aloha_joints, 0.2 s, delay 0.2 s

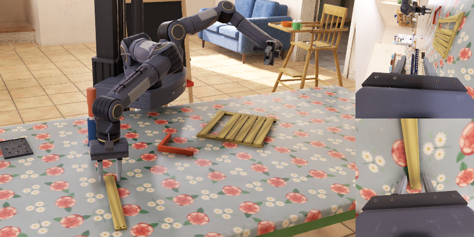R joints 46 69 -79 59 71 72 133, 213 -745 782, 0 0 -100, -83 -56 0, 42. L joints 50 60 38 71 31 86 -30, 521 225 981, 0 -100 -1, -1 1 -100, 46. Torso joints 510. Base. Camera 802 -1833 1446, -30 88 -36, 94 33 2
[0.866, 1.056, 0.662, 1.248, 0.540, 1.503, -0.525, 0.42, 0.796, 1.200, -1.381, 1.026, 1.242, 1.263, 2.313, 0.38, 0.510, 0.000, 0.000, 0.000]

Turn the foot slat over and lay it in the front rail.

[0.866, 1.056, 0.662, 1.248, 0.540, 1.503, -0.525, 0.42, 0.807, 1.215, -1.369, 1.015, 1.246, 1.250, 2.316, 0.38, 0.510, 0.000, 0.000, 0.000]
